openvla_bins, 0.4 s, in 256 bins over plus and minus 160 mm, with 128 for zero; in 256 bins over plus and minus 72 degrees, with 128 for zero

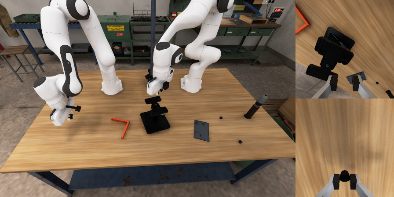R -500 116 858, 14 71 69, -3 70 -72, 19. L 72 -45 818, 0 73 69, 66 -52 55, 28. Camera 770, 1 -72 -69

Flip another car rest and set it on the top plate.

187 104 99 132 150 120 49 128 128 128 128 128 128 88
